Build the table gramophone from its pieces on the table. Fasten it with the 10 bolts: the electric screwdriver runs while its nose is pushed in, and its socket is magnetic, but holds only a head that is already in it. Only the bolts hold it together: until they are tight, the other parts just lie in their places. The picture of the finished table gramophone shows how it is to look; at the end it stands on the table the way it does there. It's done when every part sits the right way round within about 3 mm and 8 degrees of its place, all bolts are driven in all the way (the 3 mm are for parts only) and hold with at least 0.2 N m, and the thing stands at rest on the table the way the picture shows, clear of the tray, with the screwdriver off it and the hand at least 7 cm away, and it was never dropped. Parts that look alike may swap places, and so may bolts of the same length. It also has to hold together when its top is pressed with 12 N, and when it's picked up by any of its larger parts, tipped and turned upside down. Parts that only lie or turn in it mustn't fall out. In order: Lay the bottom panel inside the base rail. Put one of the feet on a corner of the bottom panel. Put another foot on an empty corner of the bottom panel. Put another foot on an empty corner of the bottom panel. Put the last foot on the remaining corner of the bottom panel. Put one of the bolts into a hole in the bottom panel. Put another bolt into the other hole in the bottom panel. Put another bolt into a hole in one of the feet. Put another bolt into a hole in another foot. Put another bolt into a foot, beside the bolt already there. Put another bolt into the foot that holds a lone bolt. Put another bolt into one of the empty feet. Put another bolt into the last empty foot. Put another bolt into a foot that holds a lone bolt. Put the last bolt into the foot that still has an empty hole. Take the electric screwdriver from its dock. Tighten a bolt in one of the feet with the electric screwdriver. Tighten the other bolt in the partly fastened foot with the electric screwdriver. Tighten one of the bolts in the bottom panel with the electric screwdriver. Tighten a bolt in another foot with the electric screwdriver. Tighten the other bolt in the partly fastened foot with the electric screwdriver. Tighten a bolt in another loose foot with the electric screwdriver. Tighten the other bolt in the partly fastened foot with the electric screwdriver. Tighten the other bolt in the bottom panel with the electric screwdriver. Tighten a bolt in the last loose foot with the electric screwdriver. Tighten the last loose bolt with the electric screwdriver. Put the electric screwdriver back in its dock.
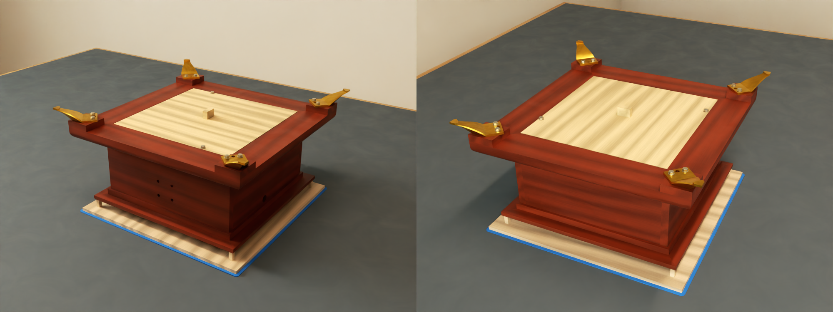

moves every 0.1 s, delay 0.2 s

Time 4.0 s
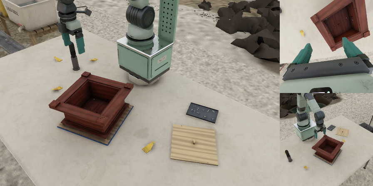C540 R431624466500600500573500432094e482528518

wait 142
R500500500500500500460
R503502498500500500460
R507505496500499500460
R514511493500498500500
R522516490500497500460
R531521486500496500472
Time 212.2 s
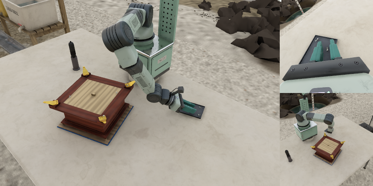C540 R571702452588547501502500400010e482602452

R500503500
R500505500
R500506500
R500505500
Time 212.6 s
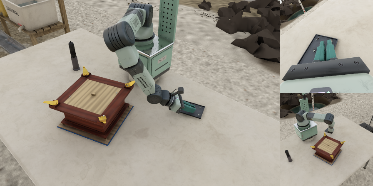C540 R571703452588547503503500400009e482604452

R500504500
R500504500
R500503500
R500502501
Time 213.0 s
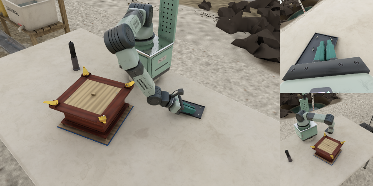C540 R571705452588547503503500400009e482605451

R500502501
R500500500
hold
hold
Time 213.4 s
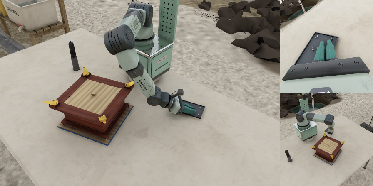C540 R571706452589546503503500400009e482606451

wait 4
R500501500
R500501500500500500491
hold
hold
hold
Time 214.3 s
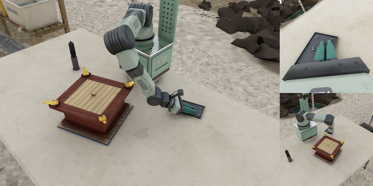C540 R571706452588547503503500400006e482606451

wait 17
R500499500
R500494500
R500488500
R498476500498498501500
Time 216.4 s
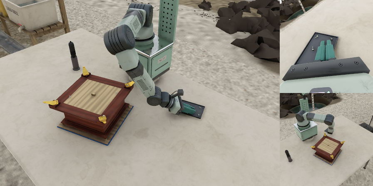C540 R571706452588547503503500400006e482605451

R495462500495497502500
R490456501489494503500
R485455502484491505500
R481459504481489506500
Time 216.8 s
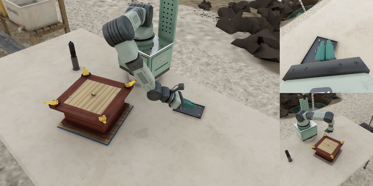C540 R570693452587549503506494400006e480589455

R477463504479487506500
R474468505478486507500
R471470505477485508500
R468474505477484508500
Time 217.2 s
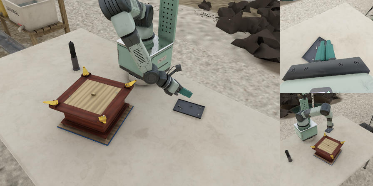C540 R561676453582557502525467409006e479566466

R466478505478483508500
R466482505479482508500
R465483506478481509500
R465486506479481509500
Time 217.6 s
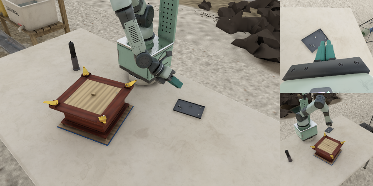C540 R546665455574567499550444434006e478549481

R463488505479480509500
R463491505480479509500
R464494506481478510500
R464496506481477510500
